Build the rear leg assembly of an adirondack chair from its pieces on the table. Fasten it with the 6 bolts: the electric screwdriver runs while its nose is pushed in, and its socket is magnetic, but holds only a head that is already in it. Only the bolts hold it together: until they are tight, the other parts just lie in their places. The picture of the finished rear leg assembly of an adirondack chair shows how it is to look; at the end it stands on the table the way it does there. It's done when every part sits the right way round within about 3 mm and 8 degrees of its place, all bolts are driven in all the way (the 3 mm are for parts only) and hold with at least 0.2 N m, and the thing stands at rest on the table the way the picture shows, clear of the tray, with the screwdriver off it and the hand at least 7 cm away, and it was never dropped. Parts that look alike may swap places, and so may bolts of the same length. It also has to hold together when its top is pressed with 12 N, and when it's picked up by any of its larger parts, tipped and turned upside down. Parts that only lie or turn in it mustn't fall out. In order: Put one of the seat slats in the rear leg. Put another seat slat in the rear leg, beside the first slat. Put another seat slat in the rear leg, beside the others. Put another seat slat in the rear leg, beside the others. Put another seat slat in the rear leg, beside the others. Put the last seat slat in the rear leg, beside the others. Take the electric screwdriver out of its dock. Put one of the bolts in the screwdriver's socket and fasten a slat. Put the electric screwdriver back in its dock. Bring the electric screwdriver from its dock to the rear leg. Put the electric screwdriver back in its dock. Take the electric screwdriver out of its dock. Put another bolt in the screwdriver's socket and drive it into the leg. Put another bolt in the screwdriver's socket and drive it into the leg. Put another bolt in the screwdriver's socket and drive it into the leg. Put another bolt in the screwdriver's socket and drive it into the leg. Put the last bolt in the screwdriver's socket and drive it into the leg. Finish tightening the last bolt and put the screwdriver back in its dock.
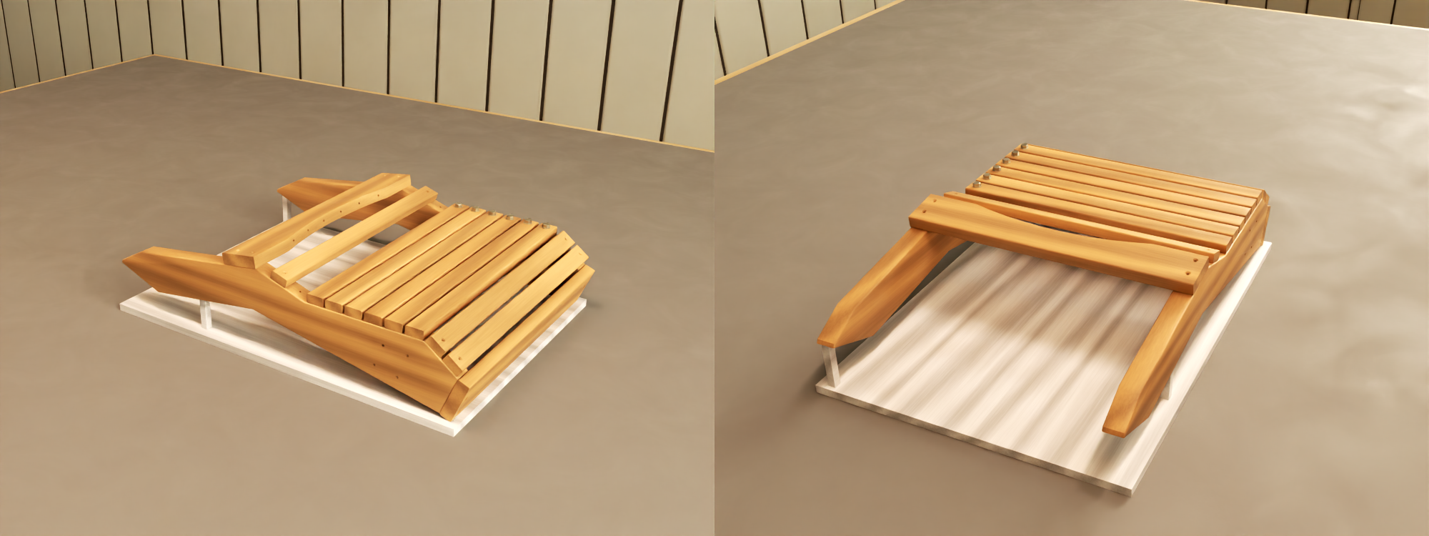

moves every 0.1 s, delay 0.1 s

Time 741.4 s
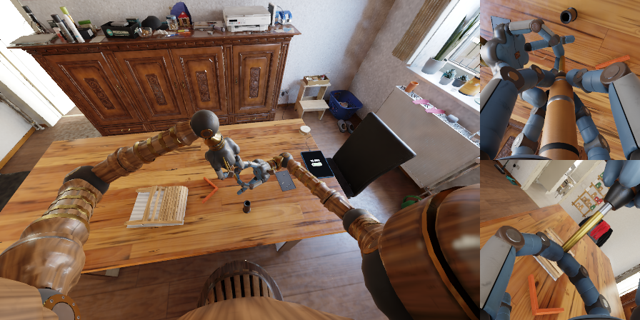C552 R497680359410503456456502590000t500492662i631500668m500508662r369500668e609656300 L491651358523597512464520409023t500525678i522499678m499482680r479499678e382616318

R500503500500494500500 L500501499t497482490r531498480
R499501501500486500500 Lt497482490
R498498501500488500500 Lt497482490
R497496499500495499500 Lt497482490r530498480
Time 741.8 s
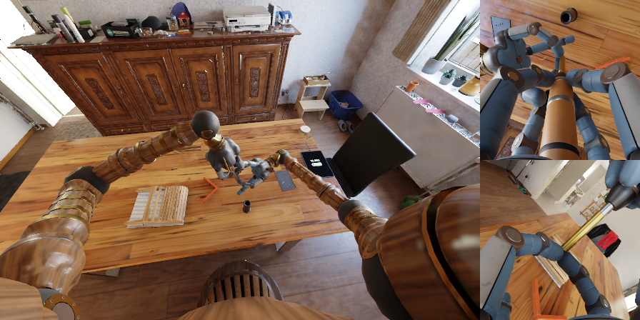C552 R497681359417502444444503583000t500492663i631500668m500508662r369500668e605652310 L492652358523597512464520409023t500525678i522499678m499482680r479499678e382617317

R498495497 Lt497482490
Lt497482490m500528483
R500499498 Lt497482490
R500503500 Lt497482490
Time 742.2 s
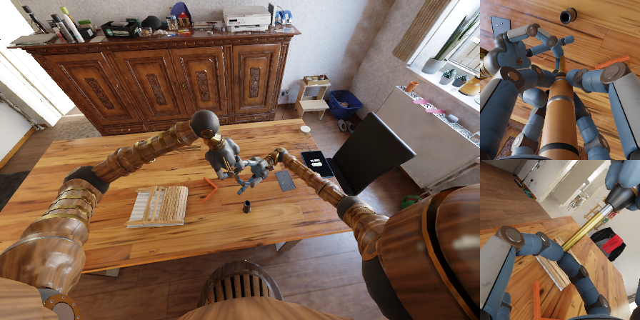C552 R497680359417503444444503583000t500492662i631500668m500508663r369500668e605652310 L491651357523597512464520409023t500525678i522499678m499482680r479499678e382616318

R500504501500494500500 Lt497482490
R499502500499486500500 Lt497482490
R497498500499488500500 Lt497482490r531498480
R497495499500494500500 Lt497482490
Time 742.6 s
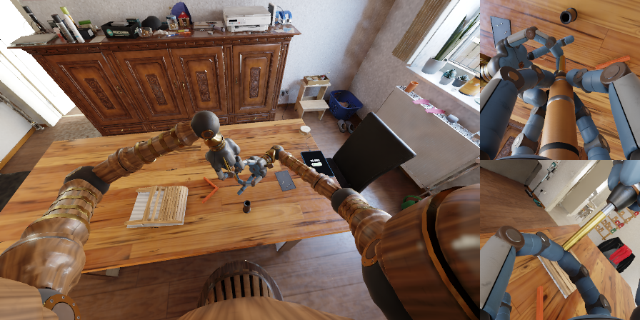C552 R497681359425502434434503575000t500492662i631500668m501508663r369500668e601649317 L492652358523597512464520409023t500525678i522499678m499482680r479499678e382617317

R498495497 Lt497482490r530498480
R499496497 Lt497482490
R500499498e499497505 Lt497482490
R501502499 Lt497482490
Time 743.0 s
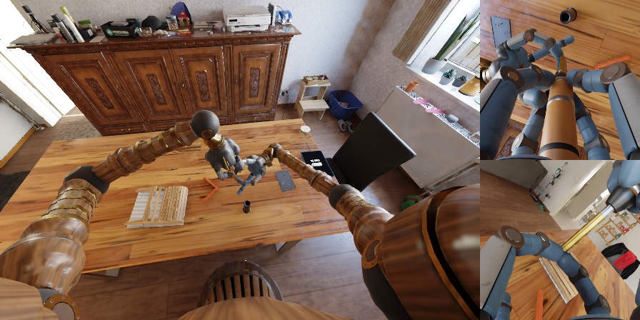C552 R497680359427502432432503573000t500492662i631500668m500508663r369500668e599647320 L491651357523597512464520409023t500525678i522499678m499482680r479499678e382616318

R500503500500495500500 L500500500t497482490
R499501500500487500500m501497498 Lt497482490r531498480
R498498500500487500500m500497498 Lt497482490
R497495499 Lt497482490r531498479
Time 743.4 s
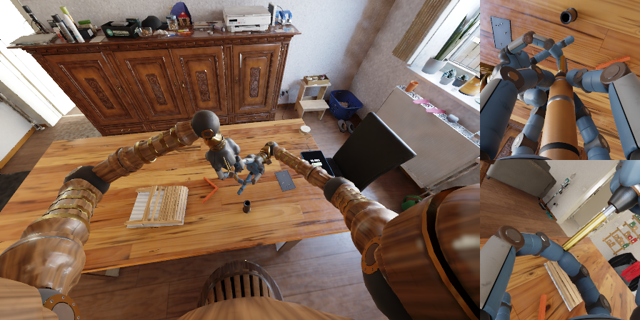C552 R497681359435501424424503565000t500492662i631500668m501508663r369500668e594644326 L492652358523597512464520409023t500525678i522499678m499482680r479499678e382617318

R498495498 Lt497482490r531498480
R500496497 Lt497482490r530498480
R501499498 Lt497482490
R500502499 Lt497482490
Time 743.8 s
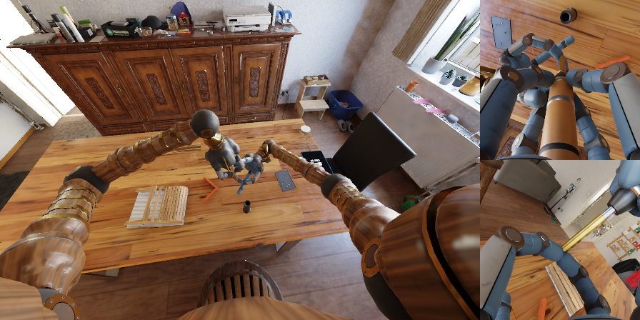C552 R497680359437502422422503563000t500492662i631500668m500508663r369500668e592643329 L492651357523597512464520409023t500525678i522499678m499482680r479499678e382616318

R500505499500500501500 Lt497482490r531498480
R500507499499500502500 Lt497482490i465501475
R500509498499500503500 Lt497482490
R499511497499500503500e486499505 Lt497482490
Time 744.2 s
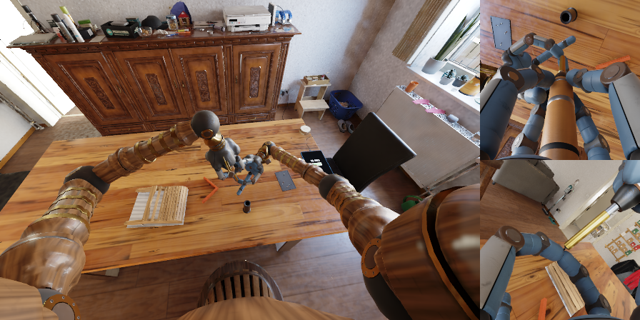C552 R498682359437499422422502563000t500492663i631500668m501508663r369500668e590644329 L492652357523597512464520409023t500525678i522499678m499482680r479499678e383617317

R499508497 Lt497482490
Rm499498499 Lt497482490m499528483r531498479
R500500498500500500500t500501500 Lt497482490
Lt497482490
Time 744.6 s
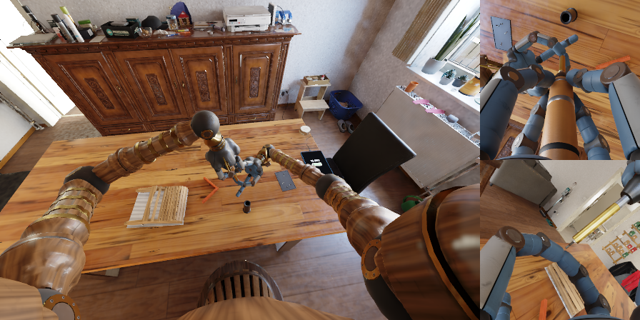C552 R497685358437497422422501563000t500493662i631500668m500507662r369500668e588644329 L492652357523597512464520409023t500525678i522499678m499482680r479499678e383617317

Lt497482490r531498480
Lt497482490
Lt497482490
Lt497482490
Lt497482490
Lt497482490
Lt497482490
Lt497482490
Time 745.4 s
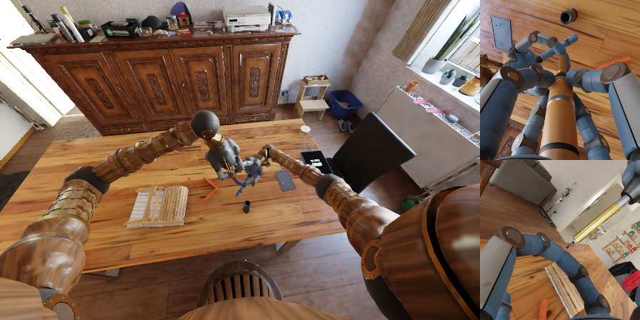C552 R497685358437497422422501563000t500493662i631500668m500507662r369500668e588644329 L492652357523597512464520409023t500525678i522499678m499482680r479499678e382617317

Lt497482490
Lt497482490
Lt497482490
Lt497482490
Lt497482490
Lt497482490
Lt497482490
Lt497482490
Lt497482490
Lt497482490
Lt497482490
Lt497482490
Lt497482490
Lt497482490
Ri501500499m500499498r498500499 Lt497482490
Rt500496500i506500496m500504500r493500496 Lt497482490
Rt500491500i512500491m500509500r489500492 Lt497482490
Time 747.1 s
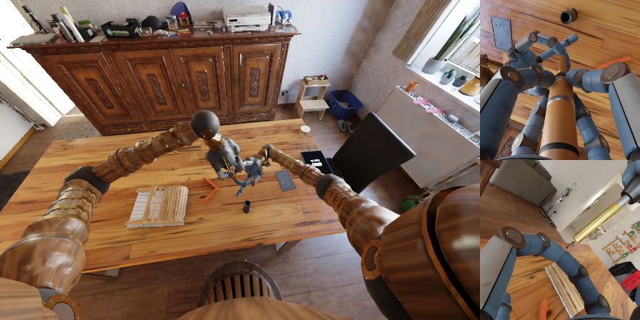C552 R497685358437497422422501563000t500493662i632500668m500507662r367500668e588644329 L492652357523597512464520409023t500525678i522499678m499482680r479499678e382617317

Rt500489501i513500490m500511501r488500491 Lt497482490
Ri508500494 Lt497482490
Ri504500497 Lt497482490
Lt497482490
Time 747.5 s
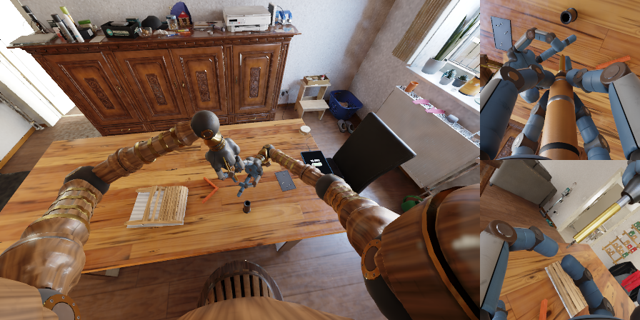C552 R497685358437497422422501563015t500482663i645500659m500517662r355500659e588644329 L492652357523597512464520409023t500525678i522499678m499482680r479499678e382617317

Lt497482490
Lt497482490
Lt497482490
Lt497482490
Lt497482490
Lt497482490
Lt497482490
Lt497482490
Lt497482490
Lt497482490
Lt497482490
Lt497482490
Lt497482490
Lt497482490
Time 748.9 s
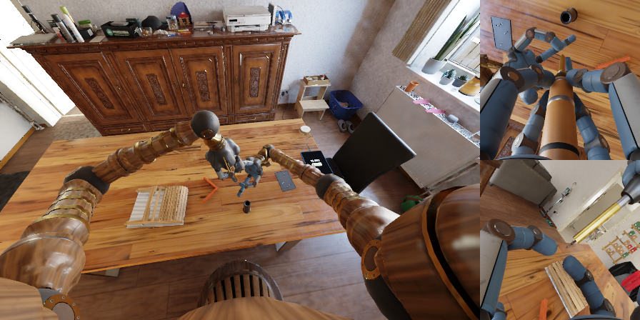C552 R497685358437497422422501563017t500481663i646500658m500518663r354500658e588644329 L492652357523597512464520409023t500525678i522499678m499482680r479499678e382617317

Lt497482490
Lt497482490
Lt497482490
Lt497482490
Lt497482490
Lt497482490
Lt497482490
Lt497482490
Lt497482490
Lt497482490
Lt497482489
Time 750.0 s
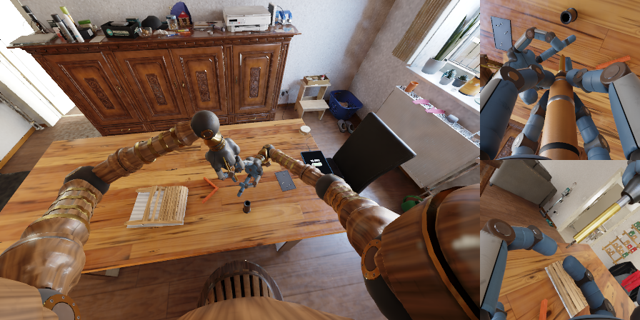C552 R497685358437497422422501563017t500481663i646500658m500518663r354500658e588644329 L492652357523597512464520409023t500525678i522499678m499482680r479499678e382617317

Lt497481489
Lt497481490
Lt497481490
Lt497482490
Lt497481489
Lt497481489
Lt497481489
Lt497481489
Lt497481489
Lt497481489
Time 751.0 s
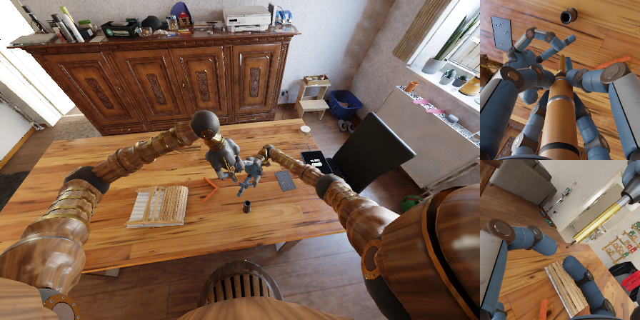C552 R497685358437497422422501563017t500481663i646500658m500518663r354500658e588644329 L492652357523597512464520409023t500525678i522499678m499482680r479499678e382617317

Lt497481489
Lt497481489
Lt497481489
Lt497481489
Lt497481489
Lt497481489
Lt497481489
Lt497481489
Lt497481489
Lt497481489
R500499499 Lt497481489
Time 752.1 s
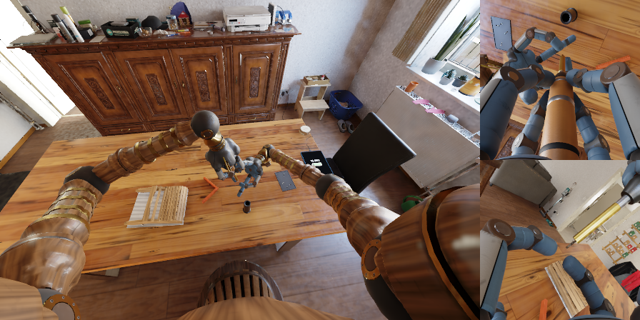C552 R497685358437497422422501563017t500481663i646500658m500518663r354500658e588644329 L492652357523597512464520409023t500525678i522499678m499482680r479499678e382617317

R502499502 Lt497481489
R505499505 Lt497481489
R510500509501500498500 Lt497481489
R515502513504500496500t500503500m500497500 Lt497481489i465502475
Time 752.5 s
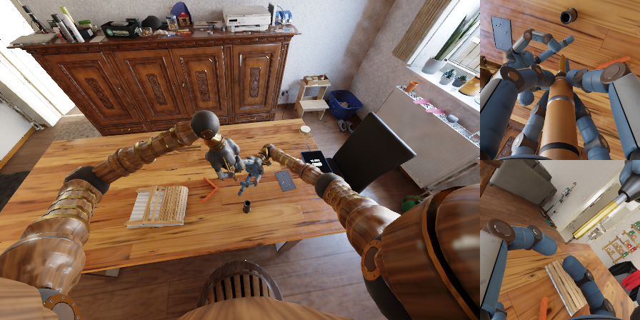C552 R499686360437497422422501563017t500481663i646500658m500518663r354500658e587644330 L492652357523597512464520409023t500525678i522499678m499482680r479499678e383617317

R524505516509500491500t500502499m500498499 Lt497481489
R533509516515500486500t500503498i496500503m500495497r503500502e524478510 Lt497481489
R541513516521500480500t500505496i492500506m500492495r507500506 L499499498t497481489
R545516515525501476500t500505497i492500506r508500506 L497500499t497481489
